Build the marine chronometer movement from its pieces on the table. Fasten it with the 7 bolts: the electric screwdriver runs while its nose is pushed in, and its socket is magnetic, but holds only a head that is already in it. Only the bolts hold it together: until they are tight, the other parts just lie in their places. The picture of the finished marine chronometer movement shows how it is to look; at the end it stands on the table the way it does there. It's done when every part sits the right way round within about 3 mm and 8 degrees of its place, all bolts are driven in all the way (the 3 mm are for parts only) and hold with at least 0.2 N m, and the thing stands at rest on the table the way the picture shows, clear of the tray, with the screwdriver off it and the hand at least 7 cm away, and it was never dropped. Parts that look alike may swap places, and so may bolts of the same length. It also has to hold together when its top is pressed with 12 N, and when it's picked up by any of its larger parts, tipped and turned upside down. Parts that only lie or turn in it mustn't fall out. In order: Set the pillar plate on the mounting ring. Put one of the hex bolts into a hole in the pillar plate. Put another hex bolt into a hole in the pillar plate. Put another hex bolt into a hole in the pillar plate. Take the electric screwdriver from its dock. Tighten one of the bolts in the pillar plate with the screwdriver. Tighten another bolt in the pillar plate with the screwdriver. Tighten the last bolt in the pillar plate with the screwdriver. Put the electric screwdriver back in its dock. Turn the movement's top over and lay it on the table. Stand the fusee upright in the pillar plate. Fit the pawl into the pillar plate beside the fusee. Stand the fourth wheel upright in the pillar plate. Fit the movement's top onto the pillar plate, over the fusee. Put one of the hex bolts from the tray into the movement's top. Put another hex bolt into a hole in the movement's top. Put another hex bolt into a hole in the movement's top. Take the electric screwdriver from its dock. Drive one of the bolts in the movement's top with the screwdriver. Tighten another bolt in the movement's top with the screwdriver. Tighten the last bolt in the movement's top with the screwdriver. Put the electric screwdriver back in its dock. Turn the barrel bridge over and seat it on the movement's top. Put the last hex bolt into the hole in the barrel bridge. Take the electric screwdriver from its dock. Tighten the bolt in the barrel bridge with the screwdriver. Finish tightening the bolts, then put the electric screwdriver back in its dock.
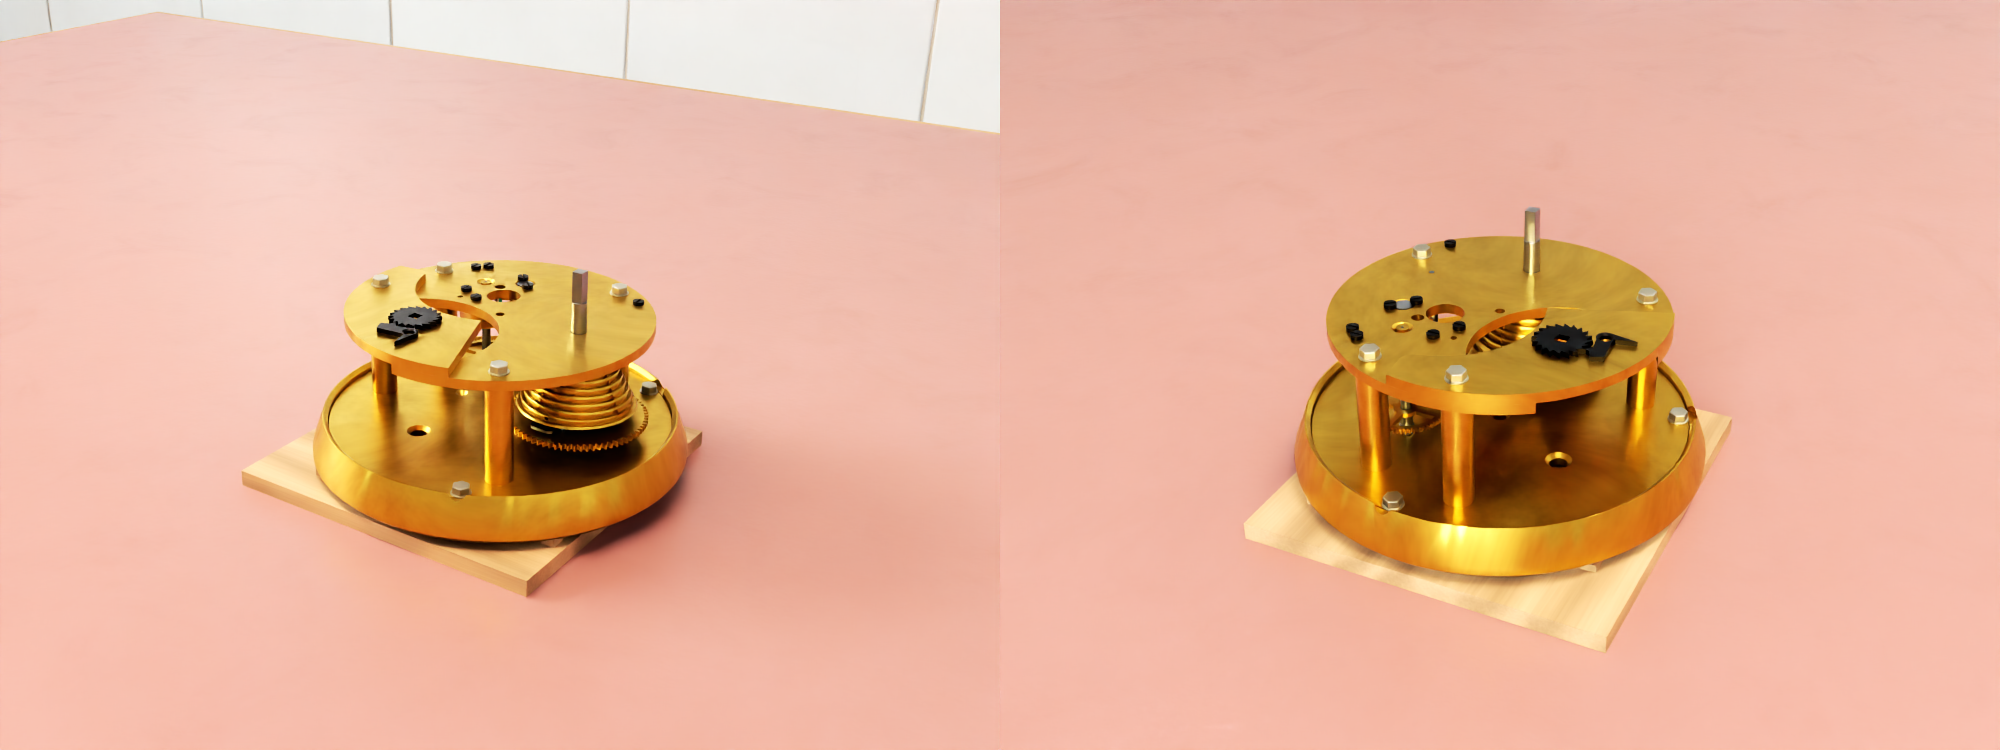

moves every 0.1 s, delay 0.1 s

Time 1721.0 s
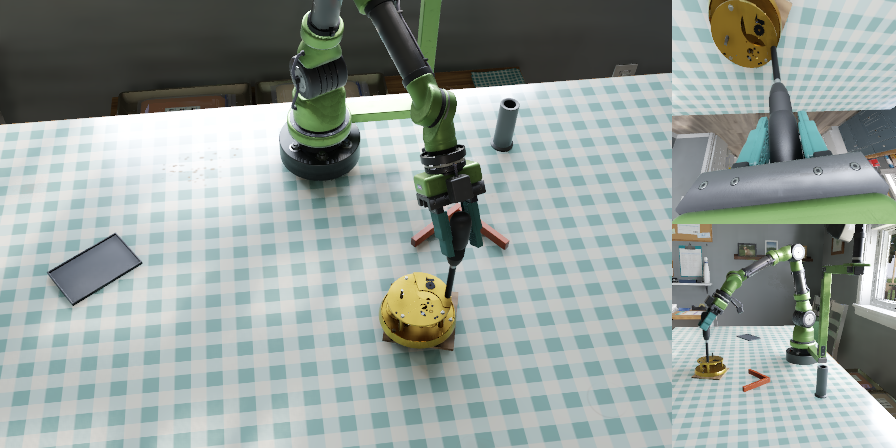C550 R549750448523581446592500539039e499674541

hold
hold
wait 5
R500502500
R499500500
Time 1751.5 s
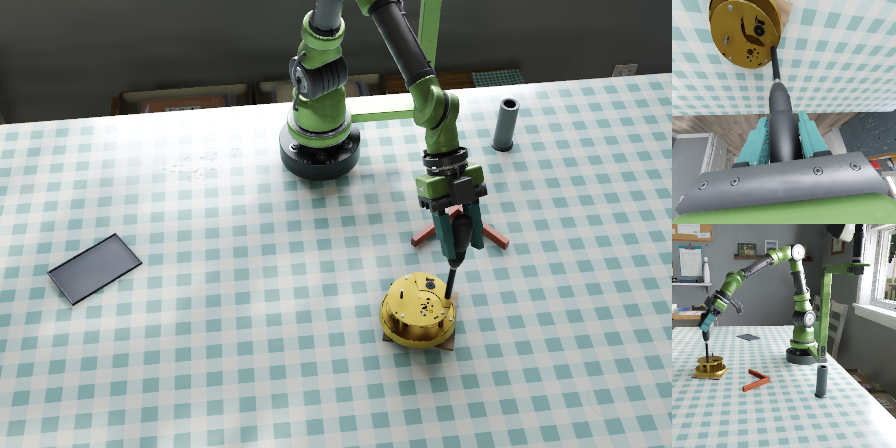C550 R549751447522582447592501540039e500674540

hold
hold
hold
hold
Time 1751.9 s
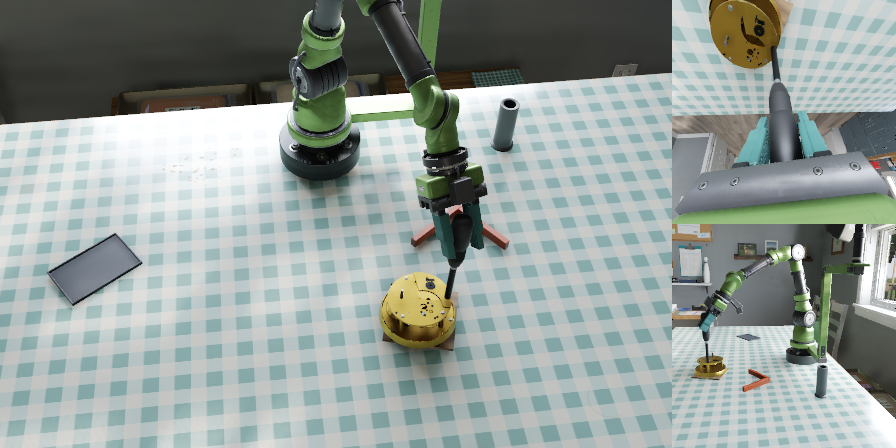C550 R549751447522582447592501540039e500674540

hold
hold
hold
hold
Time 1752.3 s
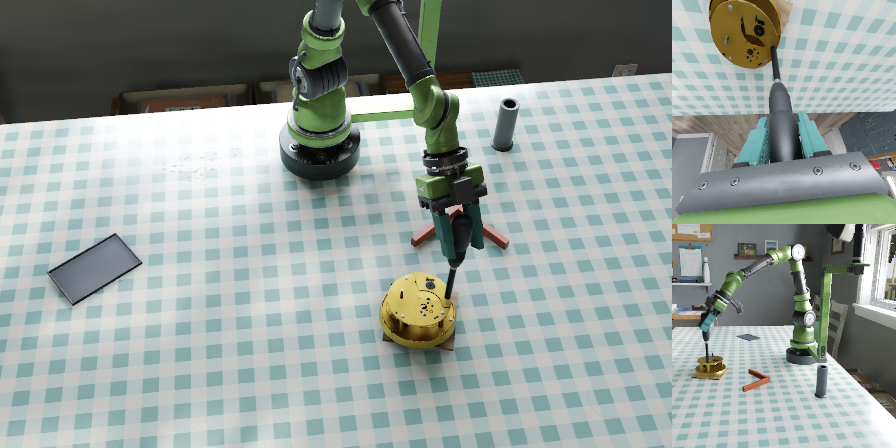C550 R549751447522582447592501540039e500674540

hold
hold
hold
hold
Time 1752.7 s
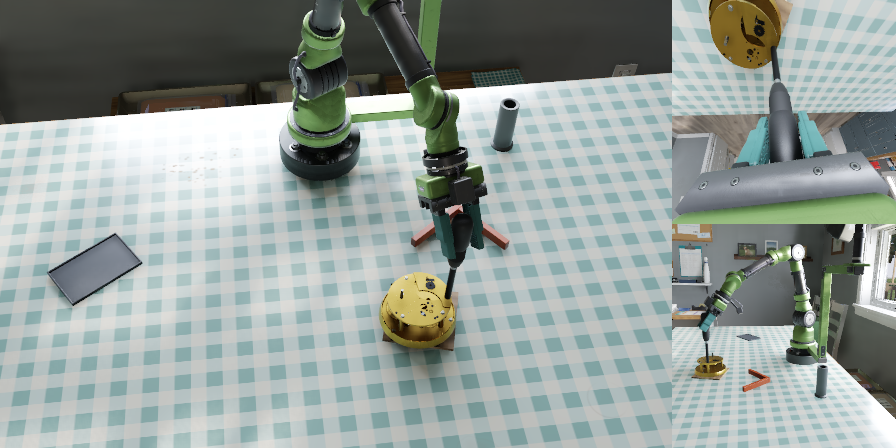C550 R549751447522582447592501540039e500674540

hold
hold
hold
hold
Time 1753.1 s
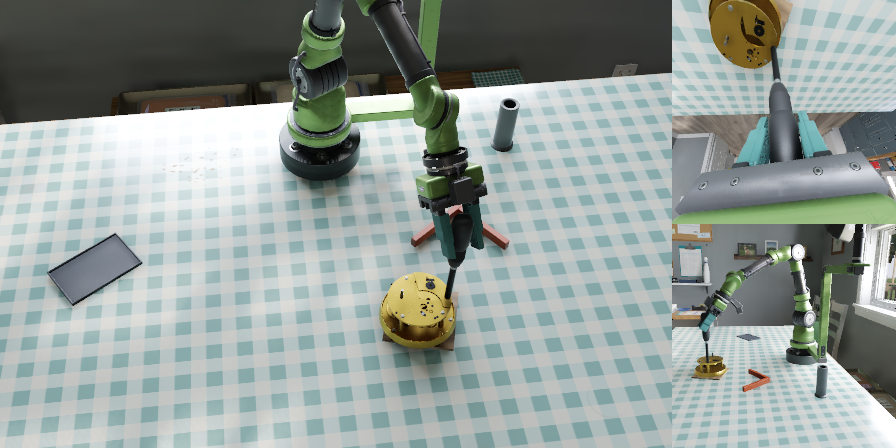C550 R549751447522582447592501539039e500674540

hold
hold
hold
hold
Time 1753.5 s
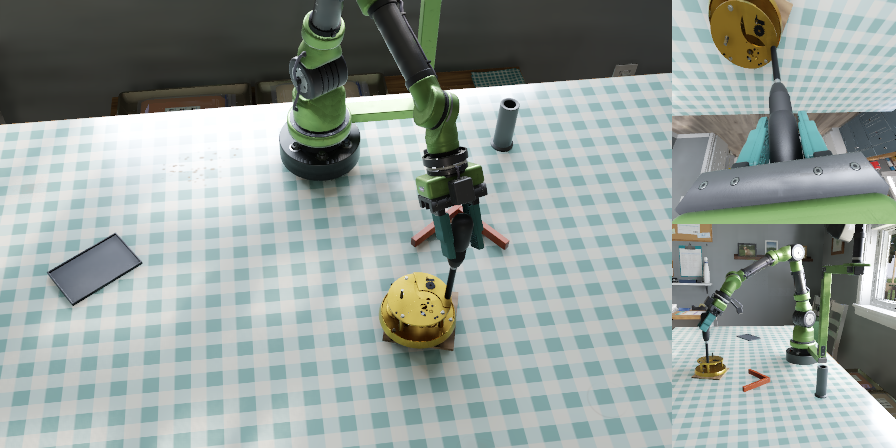C550 R549751447522582447592501539039e500674540

hold
R500501500
R500497500
R500493500
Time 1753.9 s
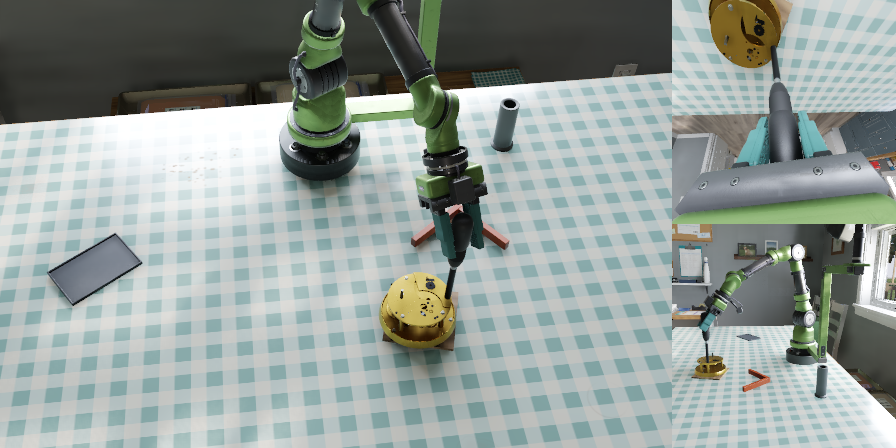C550 R549751447523582447592500540039e500674540

R499489497
R497488490
R495493485
R494499484
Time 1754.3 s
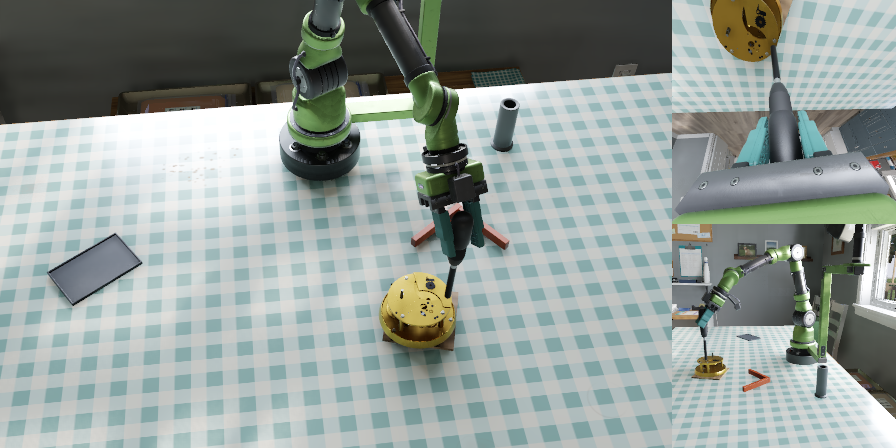C550 R549747444523582447592500539039e500674540

R495504487
R497507492
R499508497
R499506500
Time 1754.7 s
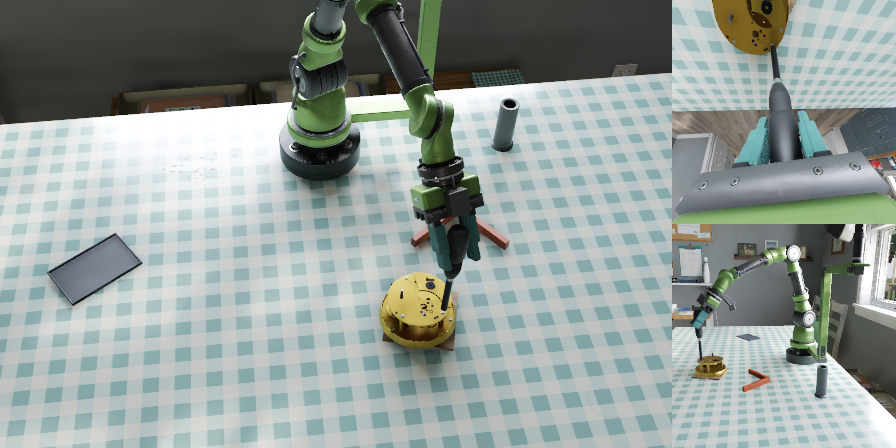C550 R547750440523582447592500540039e502675536

R499505501
R500503500
R500503500
R500505500
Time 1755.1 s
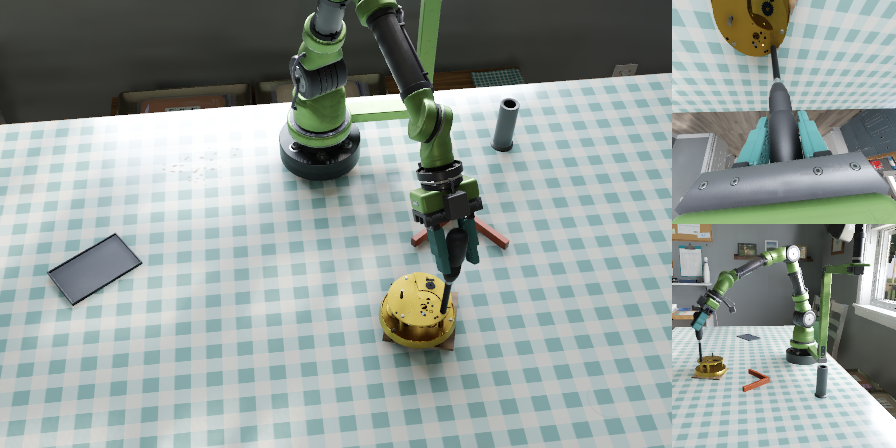C550 R547751440523582447592500539039e502676535

R500506500
R500506500
R500506500
R500506500
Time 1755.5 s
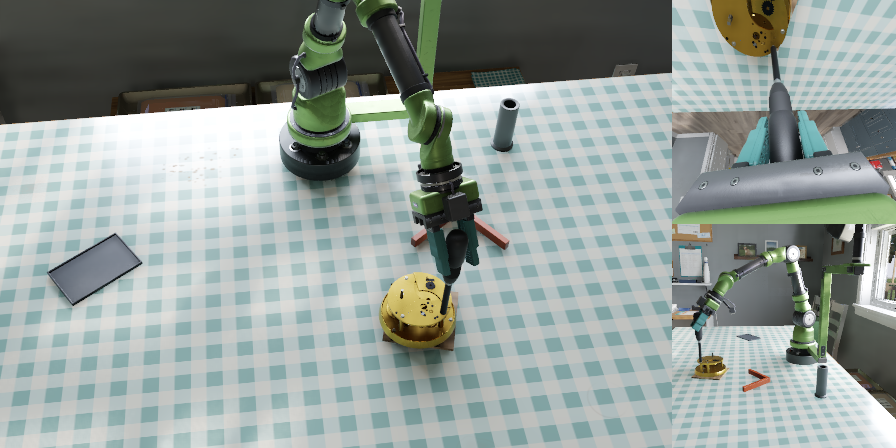C550 R547751440523582447592500540039e502676535

R500506500
hold
hold
hold
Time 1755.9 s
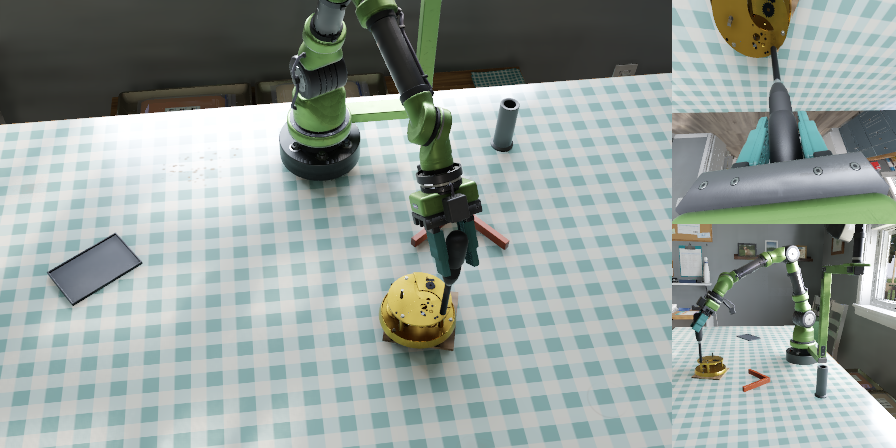C550 R547752440523582447592500540039e502676535

hold
hold
hold
hold
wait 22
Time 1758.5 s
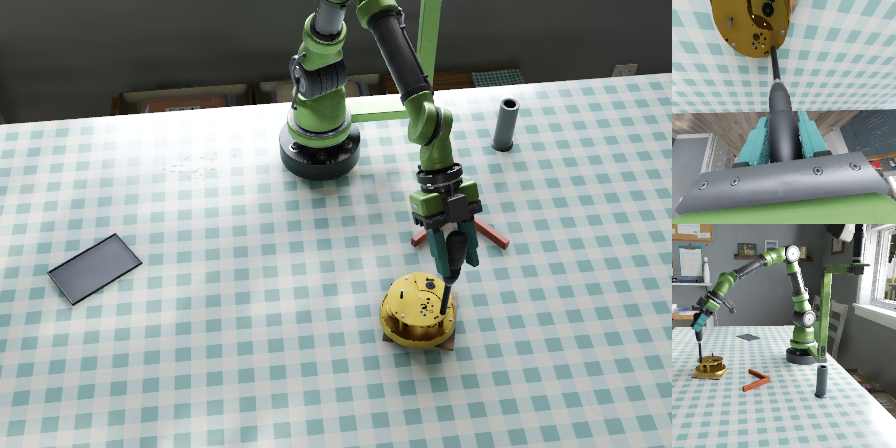C550 R547752440523582447592500540039e502676535

hold
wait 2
R500504500
R500501500
R501498501
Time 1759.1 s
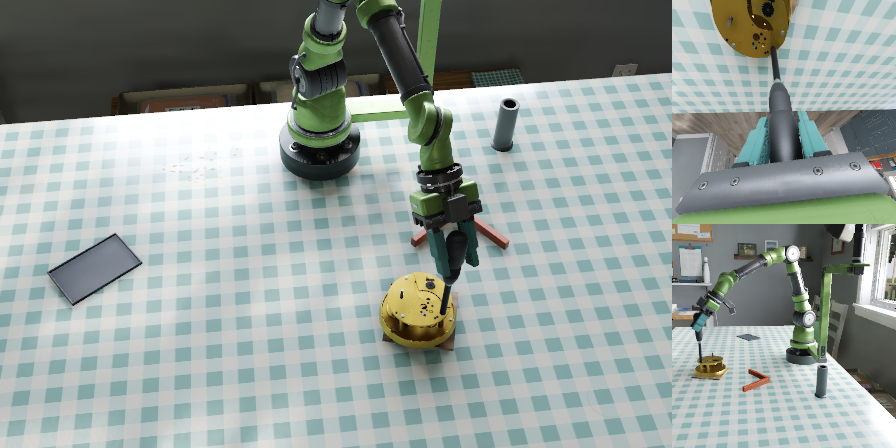C550 R547752440523582447592500540039e502676535

R501494501
R501489502
R503486505
R504490510
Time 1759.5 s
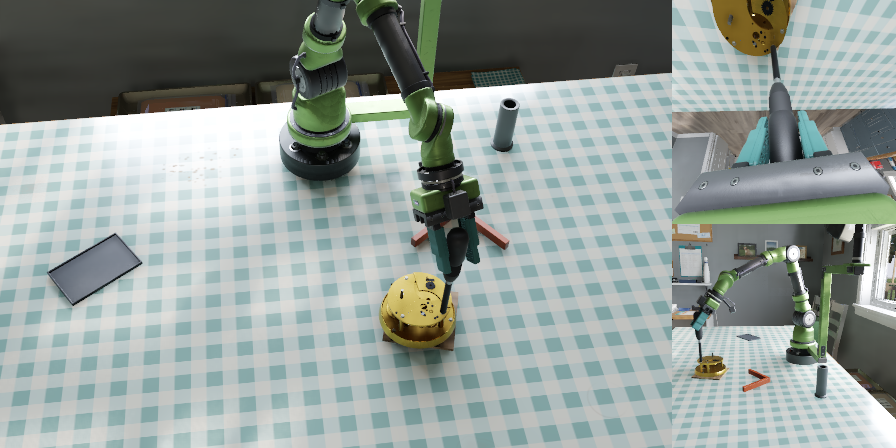C550 R547749440523582447592500539039e502675536

R505496515
R506501517
R504504512
R502506507
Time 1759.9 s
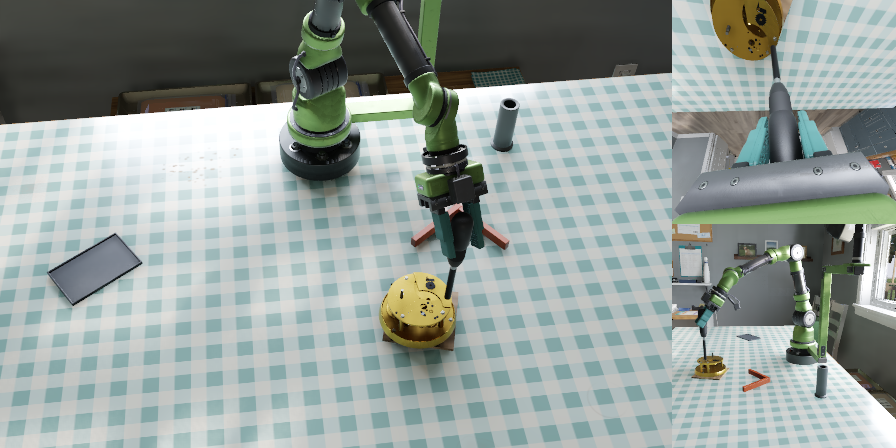C550 R549747446523582447592500539039e500674540

R500506503
R500504501
R500503500
R500503500
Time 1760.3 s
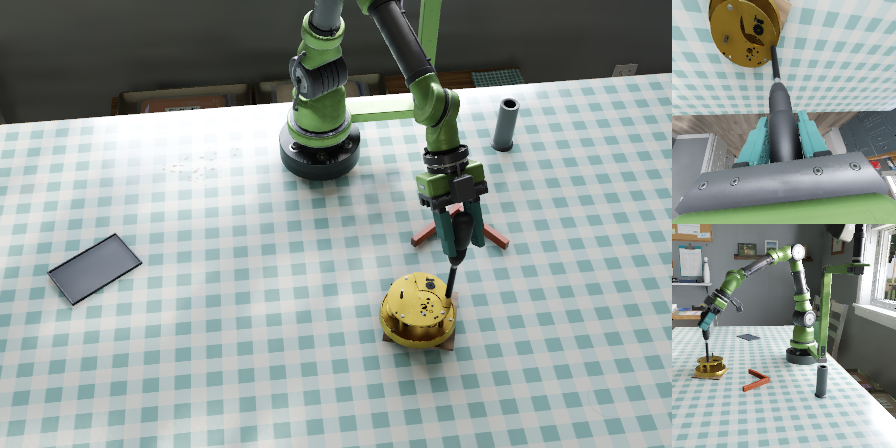C550 R550750447523582447592500539039e500674540

R500504501
R500505501
R500506501
R500506500
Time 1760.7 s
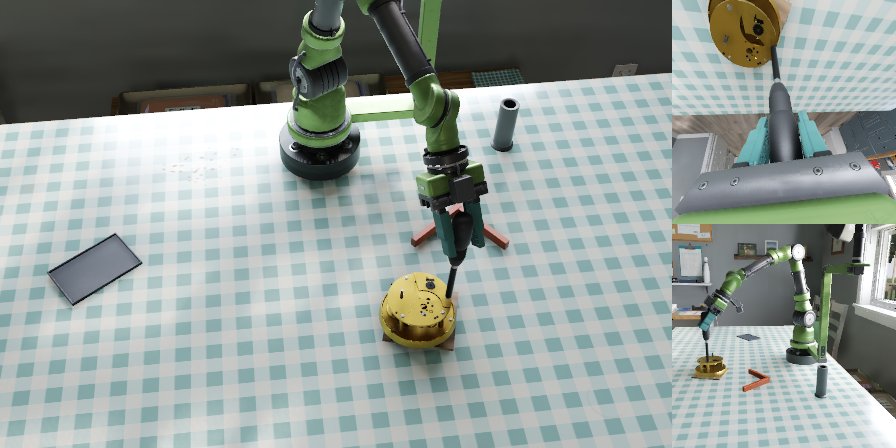C550 R550750447523581447592500539039e500674540

R499506501
R499507501
hold
hold
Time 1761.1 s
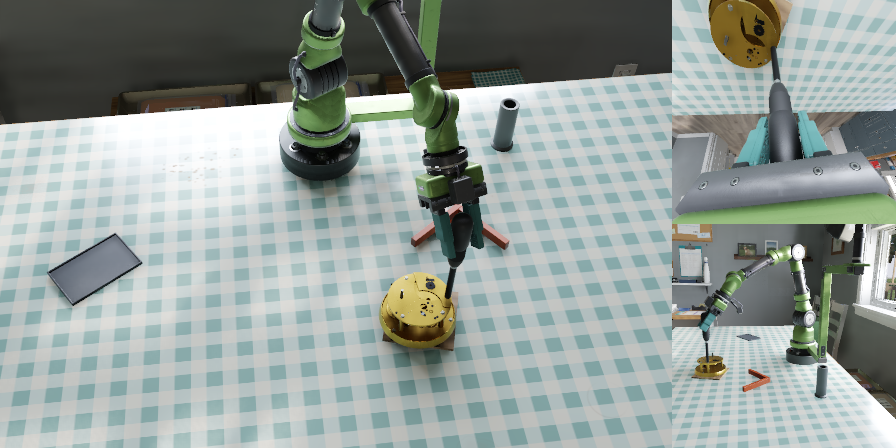C550 R549751447522581446592501540039e500674540

hold
hold
hold
hold
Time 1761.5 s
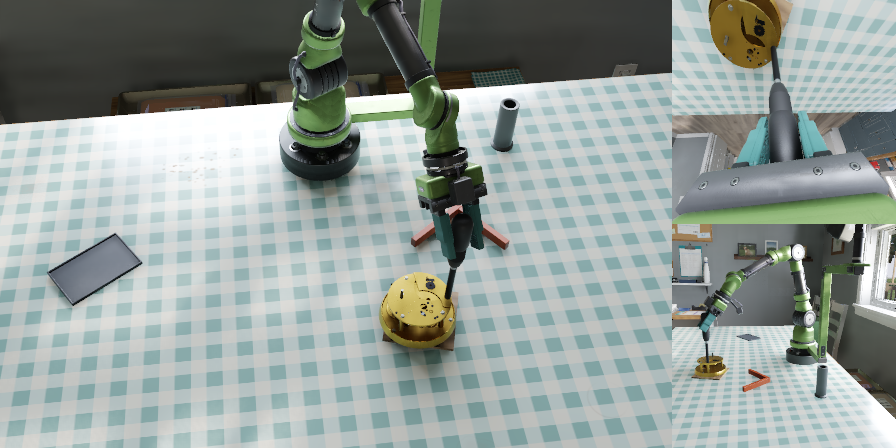C550 R549751447523581447592501540039e500674540

hold
hold
hold
hold
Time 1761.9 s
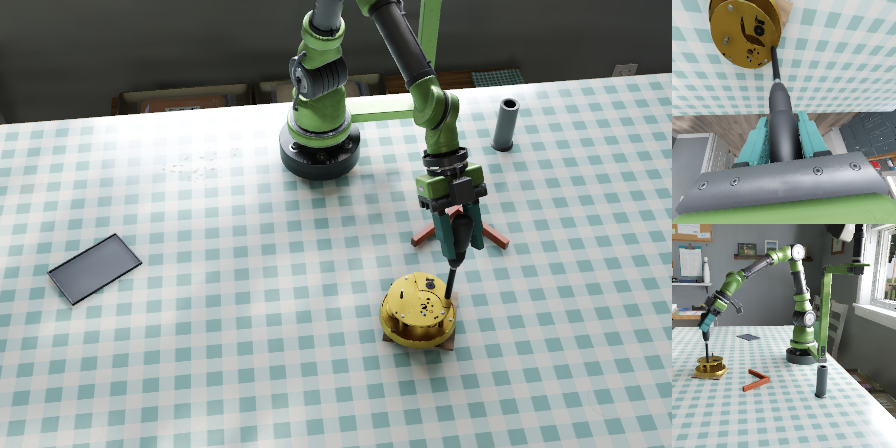C550 R549751447522582447592501539039e500674540

hold
hold
hold
hold
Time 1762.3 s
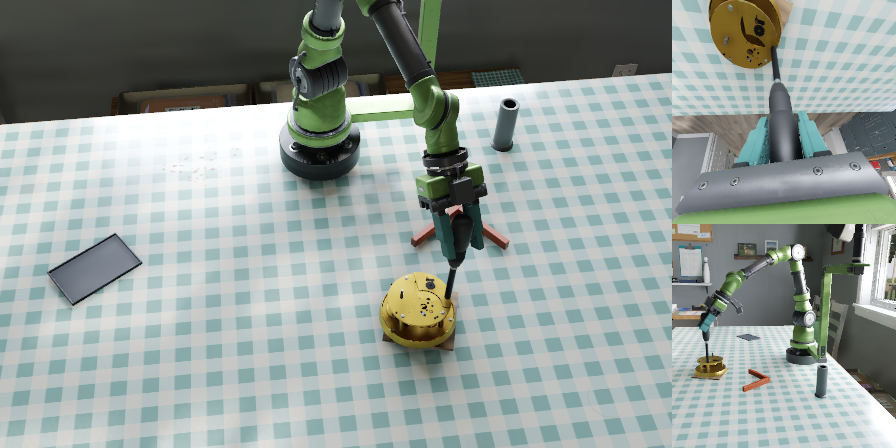C550 R549751447522582447592501539039e500674540

hold
hold
hold
hold
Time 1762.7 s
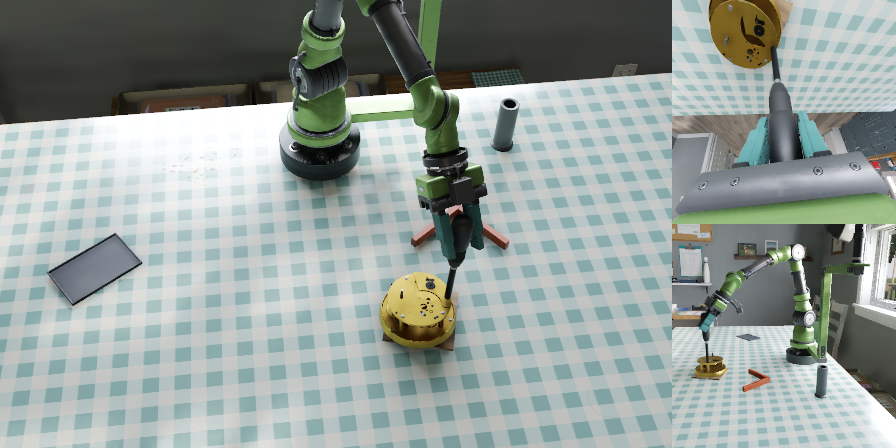C550 R549751447522582447592501539039e500674540

hold
hold
hold
hold
